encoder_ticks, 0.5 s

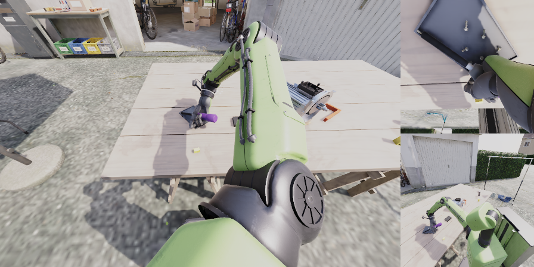R joints -57 126 74 82 -126, 417 -343 47, -10 99 -7, -25 -9 -96, 0, tips 19 61 119, 15 66 125, 6 41 74, -10 37 68. Torso joints 483. Base. Head -48 50. Camera 99 -58 474, 43 -48 -76, -74 -67 0
1401,3484,2893,2978,618,0,19,61,119,15,66,125,6,41,74,-10,37,68,483,0,0,2048,1502,2616

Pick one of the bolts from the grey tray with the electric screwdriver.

1391,3500,2883,2984,610,0,20,79,107,21,33,110,6,42,72,-10,38,63,483,0,0,2048,1503,2616
